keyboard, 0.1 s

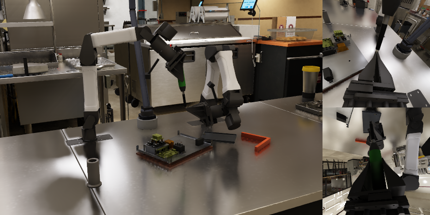R 80 282 1486, 74 67 2, -3 1 100, 30. L 112 416 1486, -97 20 -11, -11 0 99, 1. Camera 1307, 0 26 96, 100 2 0

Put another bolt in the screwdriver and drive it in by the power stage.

R> d1 f1 x10 L> x1
